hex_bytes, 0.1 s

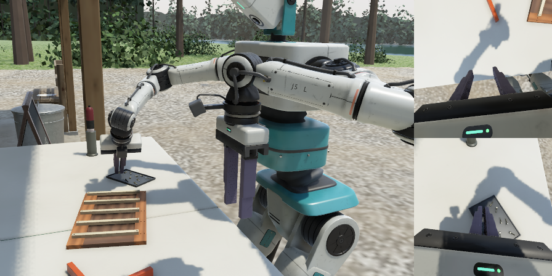R -300 465 1277, -19 82 54, 95 2 31, 6. L 67 319 690, 0 100 0, -37 0 93, 56. Base. Camera 1257, 1 26 97, 100 -2 0

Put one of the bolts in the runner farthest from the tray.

7997FB73282B76585FFFB800800800800800800907800800800
